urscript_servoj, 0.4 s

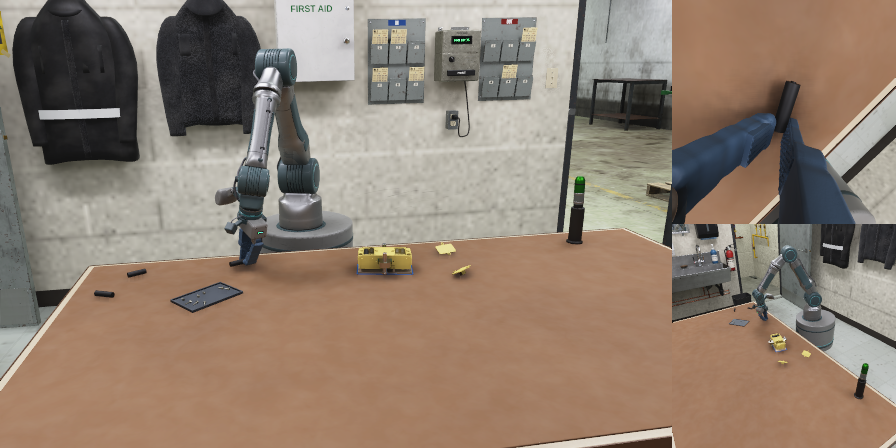R joints -10 23 122 -18 49 -125, 430 13 23, -17 -26 -95, -50 -81 31, 11. Torso joints 17. Base. Camera 1696 798 550, -89 -36 -28, -37 93 -2
servoj([-0.1760, 0.3987, 2.1226, -0.3120, 0.8530, -2.1810])
rq_move(223)
set_torso([0.017])
set_base([0.000, 0.000, 0.0000])

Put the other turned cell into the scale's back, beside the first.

servoj([-0.1781, 0.3626, 2.1092, -0.2982, 0.9016, -2.1985])
rq_move(238)
